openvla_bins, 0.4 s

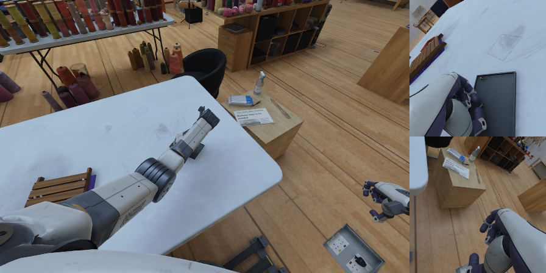R 516 216 545, 0 65 76, 21 -74 64, 26, tips 16 18 107, 16 76 107, 6 44 75, -10 40 66, -21 39 59. L -96 57 839, -3 66 75, 99 -6 9, 2, tips 17 -34 106, 18 -60 108, 6 -43 73, -10 -40 65, -21 -39 59. Base. Head 12 49. Camera 683, 0 -65 -76

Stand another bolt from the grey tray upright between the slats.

128 128 128 128 128 128 70 128 128 128 128 128 128 128 128 128 128 128 128 128 128 128 128 133 134 128 127 128 0 128 126 128 128 130 128 128 127 129 128 128 128 128 128 128 128 128 128 128 128
